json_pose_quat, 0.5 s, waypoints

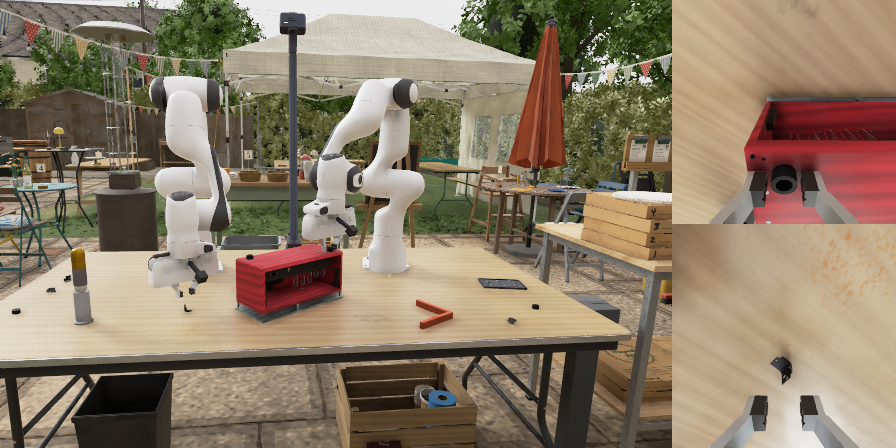R 446 -331 820, 0 1 -100, 61 -79 0, 27. L 367 96 929, 0 0 -100, 59 -81 0, 28. Camera 1767 -81 1281, -97 14 -19, 13 99 2
{"right": {"position": [0.446, -0.331, 0.820], "rotation": [0.003, -0.947, -0.323, -0.001], "gripper": 0.027}, "left": {"position": [0.367, 0.096, 0.929], "rotation": [0.001, 0.950, 0.312, -0.001], "gripper": 0.028}}

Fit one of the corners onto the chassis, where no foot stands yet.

{"right": {"position": [0.441, -0.335, 0.819], "rotation": [0.000, -0.998, -0.061, -0.001], "gripper": 0.021}, "left": {"position": [0.368, 0.096, 0.929], "rotation": [0.001, 0.950, 0.312, -0.002]}}
